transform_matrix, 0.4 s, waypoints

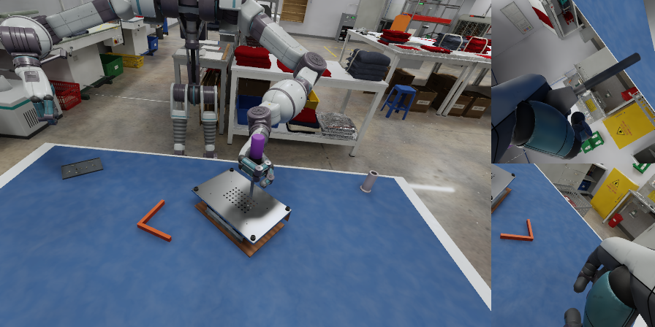R 599 -391 1034, 0 0 -100, 91 42 0, 15, tips 24 33 134, 26 82 136, 9 55 93. L 886 317 1055, 85 52 -8, -52 85 4, 0, tips 47 -74 130, 29 -47 86, 7 -46 85. Base. Camera 1362 175 1461, -80 11 -60, 6 99 10
right matrix: -0.419 0.908 0.003 0.599 0.908 0.419 0.000 -0.391 -0.002 0.002 -1.000 1.034; gripper: 0.015; thumb: 0.024 0.033 0.134; index: 0.026 0.082 0.136; middle: 0.009 0.055 0.093
left matrix: -0.088 -0.520 0.850 0.886 -0.007 0.853 0.521 0.317 -0.996 0.040 -0.079 1.055; gripper: 0.000; thumb: 0.047 -0.074 0.130; index: 0.029 -0.047 0.086; middle: 0.007 -0.046 0.085
base: 0.000 0.000 0.000

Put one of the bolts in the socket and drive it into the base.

right matrix: -0.419 0.908 0.002 0.598 0.908 0.419 -0.002 -0.391 -0.003 0.001 -1.000 1.034; index: 0.026 0.083 0.136
left matrix: -0.095 -0.518 0.850 0.885 -0.012 0.854 0.520 0.317 -0.995 0.039 -0.088 1.056; thumb: 0.046 -0.078 0.128; index: 0.029 -0.056 0.068; middle: 0.008 -0.056 0.071
base: 0.001 -0.049 -0.065
